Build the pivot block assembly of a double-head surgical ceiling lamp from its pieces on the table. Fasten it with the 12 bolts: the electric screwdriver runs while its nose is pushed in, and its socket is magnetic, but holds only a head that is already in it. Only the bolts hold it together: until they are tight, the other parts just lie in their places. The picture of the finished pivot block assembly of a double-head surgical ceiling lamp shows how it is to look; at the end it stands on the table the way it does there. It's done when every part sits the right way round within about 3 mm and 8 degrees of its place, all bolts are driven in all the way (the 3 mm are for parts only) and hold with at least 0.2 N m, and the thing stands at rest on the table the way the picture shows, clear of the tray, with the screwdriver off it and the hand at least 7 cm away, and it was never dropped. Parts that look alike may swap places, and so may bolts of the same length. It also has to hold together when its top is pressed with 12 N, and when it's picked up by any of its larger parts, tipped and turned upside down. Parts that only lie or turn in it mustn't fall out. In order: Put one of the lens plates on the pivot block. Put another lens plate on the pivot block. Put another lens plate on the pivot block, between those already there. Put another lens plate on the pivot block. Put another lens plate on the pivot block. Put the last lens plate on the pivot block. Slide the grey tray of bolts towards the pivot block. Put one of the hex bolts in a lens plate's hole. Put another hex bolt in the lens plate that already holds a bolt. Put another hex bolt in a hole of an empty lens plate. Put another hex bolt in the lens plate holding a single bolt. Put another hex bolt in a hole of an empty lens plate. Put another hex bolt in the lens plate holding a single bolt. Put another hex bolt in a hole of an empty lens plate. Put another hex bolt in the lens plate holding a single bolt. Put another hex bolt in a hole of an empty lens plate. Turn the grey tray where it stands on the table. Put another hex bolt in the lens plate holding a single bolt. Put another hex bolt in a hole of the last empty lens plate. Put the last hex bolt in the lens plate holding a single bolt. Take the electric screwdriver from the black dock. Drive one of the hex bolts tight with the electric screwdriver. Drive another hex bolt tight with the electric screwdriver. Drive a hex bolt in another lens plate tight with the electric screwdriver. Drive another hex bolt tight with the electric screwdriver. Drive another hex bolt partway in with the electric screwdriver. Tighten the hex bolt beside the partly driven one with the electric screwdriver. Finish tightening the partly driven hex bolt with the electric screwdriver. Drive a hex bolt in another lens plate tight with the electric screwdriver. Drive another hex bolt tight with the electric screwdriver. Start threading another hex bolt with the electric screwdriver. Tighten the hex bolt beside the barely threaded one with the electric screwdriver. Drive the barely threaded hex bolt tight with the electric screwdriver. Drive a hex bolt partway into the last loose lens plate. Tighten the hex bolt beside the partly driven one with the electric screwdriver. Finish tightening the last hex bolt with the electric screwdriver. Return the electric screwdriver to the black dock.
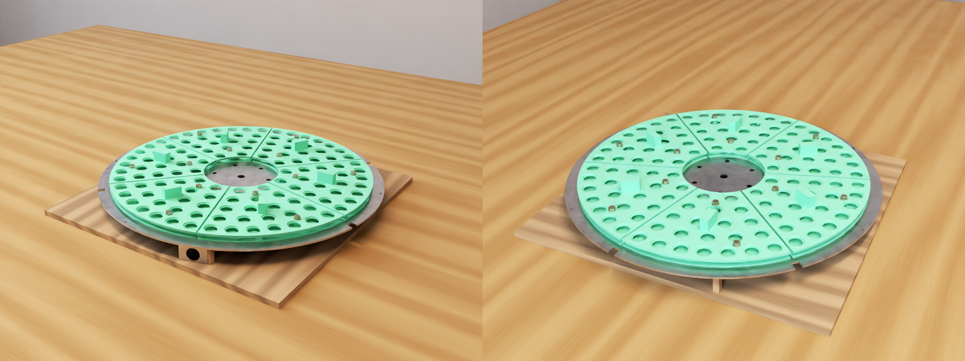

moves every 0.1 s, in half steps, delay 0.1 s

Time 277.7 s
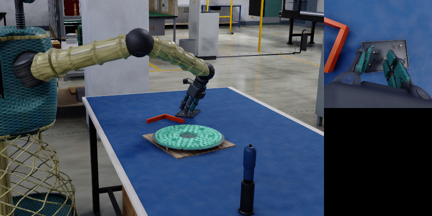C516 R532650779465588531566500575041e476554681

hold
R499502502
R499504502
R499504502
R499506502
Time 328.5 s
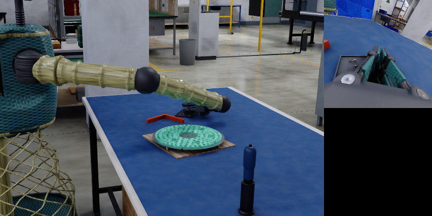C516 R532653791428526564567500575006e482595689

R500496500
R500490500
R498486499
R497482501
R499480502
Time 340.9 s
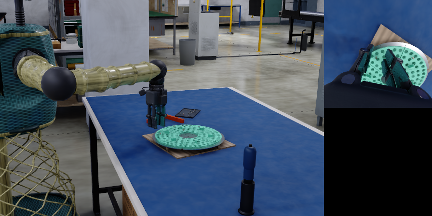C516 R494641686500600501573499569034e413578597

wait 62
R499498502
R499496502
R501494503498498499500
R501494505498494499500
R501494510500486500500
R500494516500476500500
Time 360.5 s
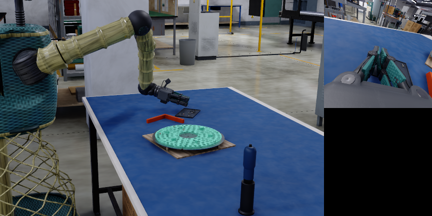C516 R531647802593527475474500403006e473539739

R500472496501500503500
R498468487501500505500
R496466475503500511500e494466450
R497466461504500516500
R498470443508500523500
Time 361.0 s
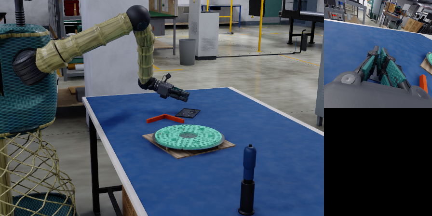C516 R530639798591533476474500403006e471531729

R494476430508500530500e492464382
R494484418510502536500
R496492410512506539500e484480364
R496496410512512539500
R495498416513520538500e482500395
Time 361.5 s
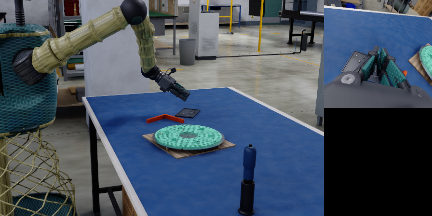C516 R529635778576560478471501404006e467524696

R496498426512530532500
R497500434511540529500e494512446
R496498442512548523500
R494500450512556519500
R494500455512560516500e507516488
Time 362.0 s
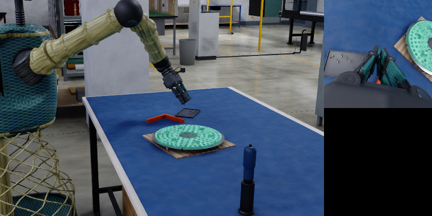C516 R528634759548581466441501419006e465526682

R494502458511562513500
R494502455512564511500e503520479
R492502454515564511500
R489500455517562507500e495520460
R488500456516562505500
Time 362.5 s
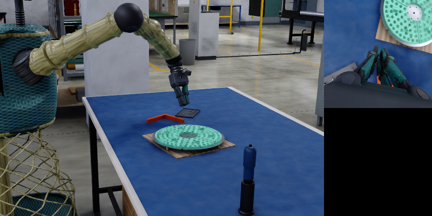C516 R526635747516590459406500465006e466531674

R487500455517562503500e491520448
R487500455517562503500
R487502455518562501500
R486502457518562497500e476520433
R484502460516560496500
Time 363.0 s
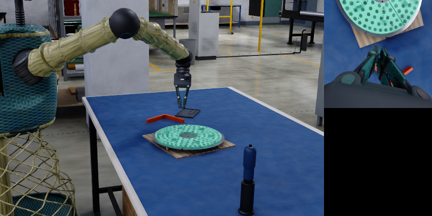C516 R522635735494596472403500522006e461535658

R483500462516560493500
R482500464515560490500e465516429
R481502466515560490500
R483502465513562489500
R484502468511562488500e460516438
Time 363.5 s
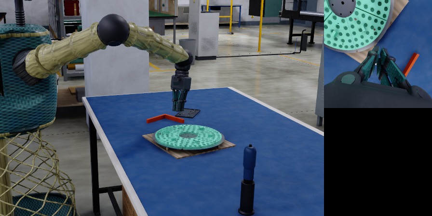C516 R518636725491599492430500572006e451539639

R483500469507560488500
R483500469506560490500
R486500471502562492500e467510460
R488500472501564494500
R488500472499564497500
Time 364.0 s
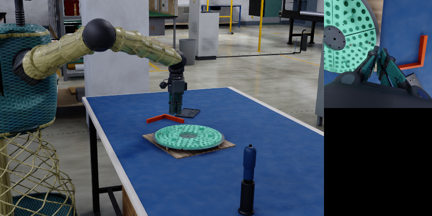C516 R514636717499600500481500598006e441542627

R490498473498562499500e480502479
R493500473500562500500
R495500472500564500500
R496500470500564500500e484500484
R497498473497564501500
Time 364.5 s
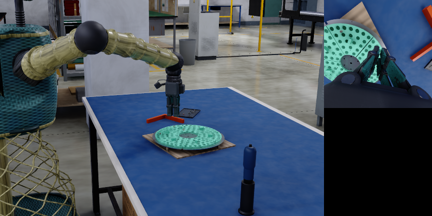C516 R512636709500600501540499592006e436543621

R498498471497564501500e484504484
R502498469500564500500
R503500467500564500500
R503500467500564500500e484504484
R501500470498560499500
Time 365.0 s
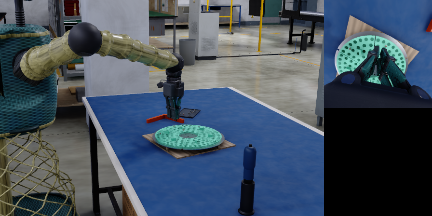C516 R512636700500600500585500552006e431544617

R501504470498556499500
R502510473500550500500e489510487
R501514478500540500500
R501518482500530500500
R501522487500522500500
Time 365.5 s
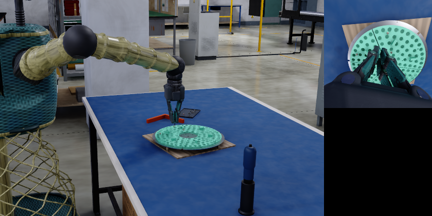C516 R513639692500600500600500509006e429546614

R500522493498514499500
R499522497
R500518500500502500500
R499514502e503510499
R499508502
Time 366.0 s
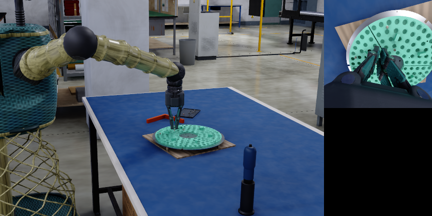C516 R513645691500600500600500500006e430547614

R500504500
hold
R499500502
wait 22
R500500500
R500502500
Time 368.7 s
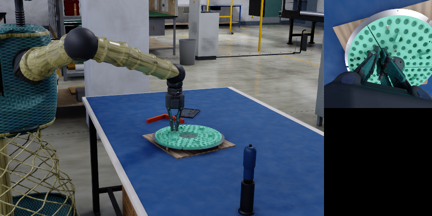C516 R513646691500600500600500500006e430548614

R499504502
R499504502
R499504502
R499504502
R499504502
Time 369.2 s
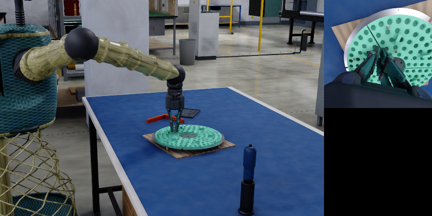C516 R513648691500600500600500500006e430548615

R499504502
R501504503
hold
R499502502
hold
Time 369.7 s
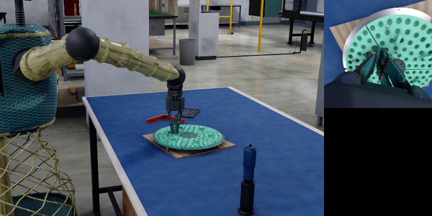C516 R513649691500600500600500500006e431548615

hold
hold
hold
hold
hold
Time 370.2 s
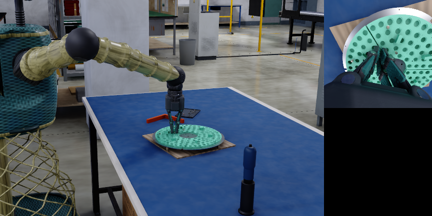C516 R513649691500600500600500500006e431548615

hold
hold
R500500500
hold
R499498502500500500514
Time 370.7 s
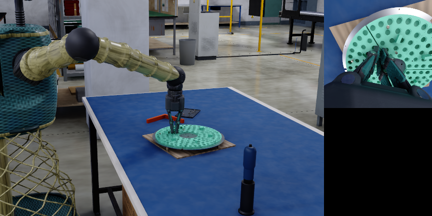C516 R513649691500600500600500500006e431548615

R499498502500500500507
hold
hold
hold
R500496500
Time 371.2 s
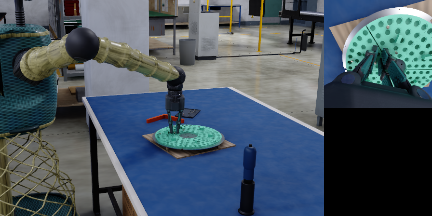C516 R513649691500600500600500500013e431548615

R500492500
R499486502
R499482502500500500513
R499478502
R499476502500500500521e492502493
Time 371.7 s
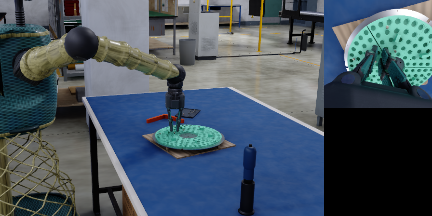C516 R513645691500600500600500500028e430547615

R499478502
R500482500
R500488500
R499492502
R497494501
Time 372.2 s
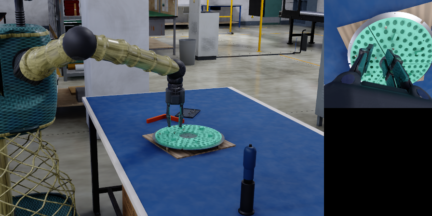C516 R513641691500600500600500500034e429547614

hold
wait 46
R499496502
R501494505
R504494514500498500500
R506496526500496500500
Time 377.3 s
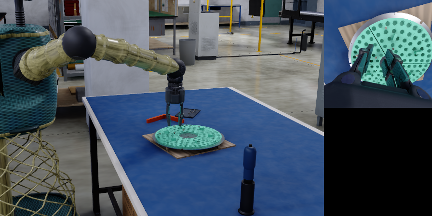C516 R513640692500600500600500500034e429545615

R509496537498494499500
R511496553499494497500
R515496566501492498505e540476546
R518498577502490501500
R522498589504488500500
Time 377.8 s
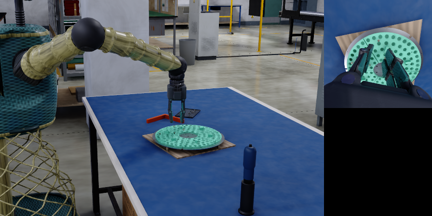C516 R517639705500600500600500506040e439538627

R524496595509488501500e548488558
R523492596515488502500
R524494595524488502500
R525494593530488504500e533528523
R525492593536488505503
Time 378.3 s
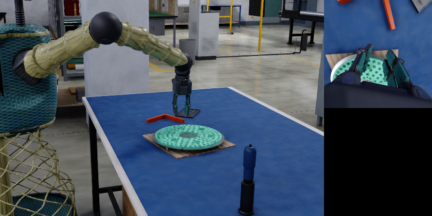C516 R523639730497599513598500517039e451538640

R526492591542488508500
R527492589545488510496e533562507
R527492589547488511500
R529494586547490511500
R531494587548492514500e536576521
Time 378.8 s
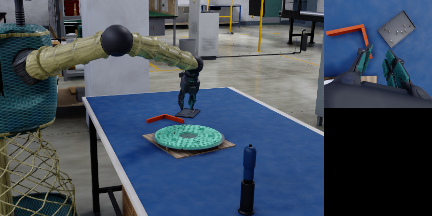C516 R530637755485587547596501529039e461553645

R531494587548494514500
R529496586548494514500
R529498586548496514500e536584537
R531502587545500514503
R528510579542502515500
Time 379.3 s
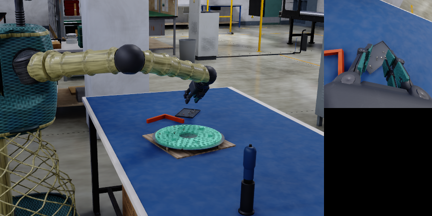C516 R538636778472558576594500535040e471573656

R524514570539502513500
R521520556532502509500e519580539
R519526548526502508500
R512532535519502507500
R508528523514502504500
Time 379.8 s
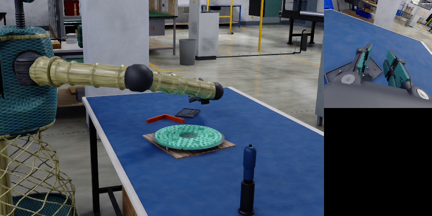C516 R544642795467531589594500534042e477592667

R502532513
R501528505
R500522500502500501500
R499514497
R500508500
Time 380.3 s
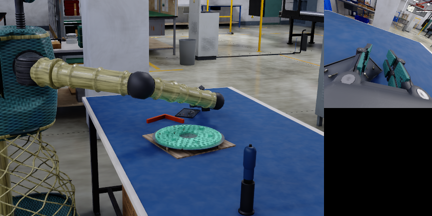C516 R545649797467526591594500534042e477597670

hold
R499502502
hold
hold
hold
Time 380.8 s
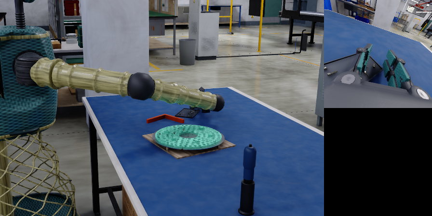C516 R545650797467526591594500534042e477597670

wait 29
R500500500500500500468
hold
R498502499
R497504501498502499500
R498504499
R500504500
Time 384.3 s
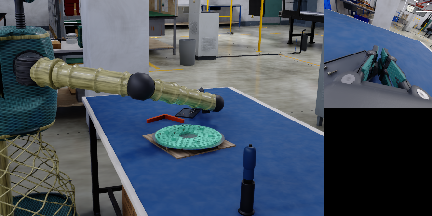C516 R545651797468527591594500533010e477597669

R500506500
R500508500
R500506500
R499506502
R499506502
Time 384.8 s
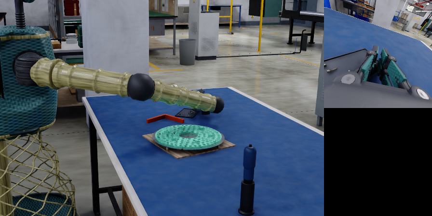C516 R545653797468527591594500533010e477598670

R497506501
R497504501
R499498502
hold
hold
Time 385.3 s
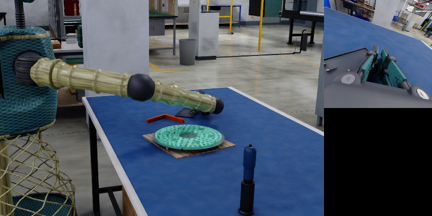C516 R545653797468527591594500533010e477598670

hold
hold
R500500500
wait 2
R497498501500500500490
hold
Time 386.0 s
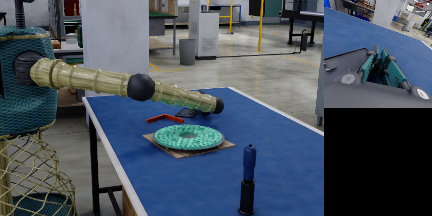C516 R545653797468527591594500533007e477598670

hold
hold
hold
R500496500
R499492502
R499488502
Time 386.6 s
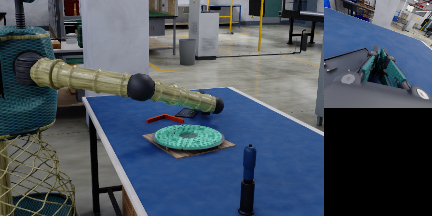C516 R545653797468527591594500533006e477598670

R499484502
R500478500
R500478500
R500486500
hold
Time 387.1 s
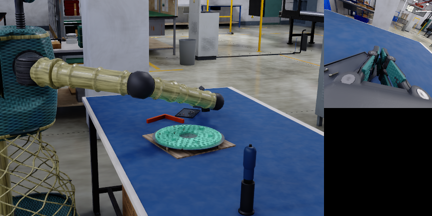C516 R545648797468527591594500533006e477595669

hold
hold
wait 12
R499496502
R499492502
R498486499
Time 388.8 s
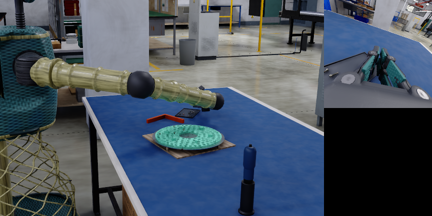C516 R545648797468527591594500533006e477595669

R498478499
R498470496498500499500
R496466491497500498500
R494466478490500497500
R490468464486500496500
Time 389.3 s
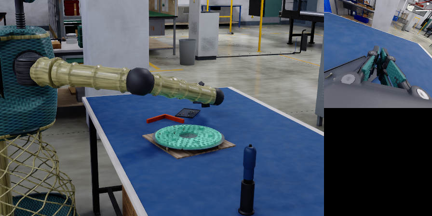C516 R545641795469529590594500533006e476589666

R485470450481500493500e481452457
R483474437475498490500
R481482424471498490500
R477490415467498490500
R474494409463498488500e463436448
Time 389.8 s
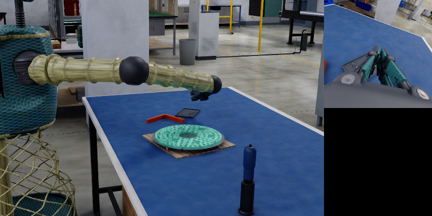C516 R540635778472550582594500533006e469573652

R472496408462496485500
R474498409462492485500
R474496409461488487500
R472498408461484487500e469456473
R472500408462480485500
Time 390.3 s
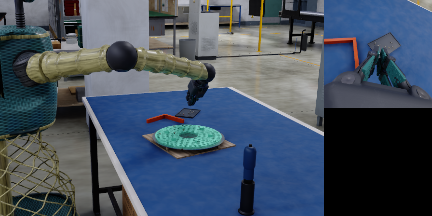C516 R533634754476577560592499539006e459559641

R472502408463478483500
R471500407464476482500
R469502406465474480500e464476466
R472502405465472480500
R474504402468474479500
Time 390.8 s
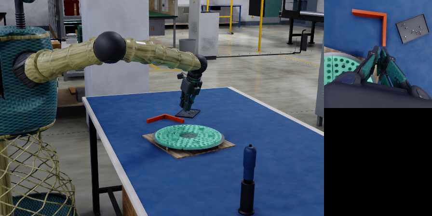C516 R525635728482594528582498557006e449552631

R472504401471474479500e451498449
R470502400474474481500
R470502400479474484500
R471502398485474487500e437544429
R471502393489474491500
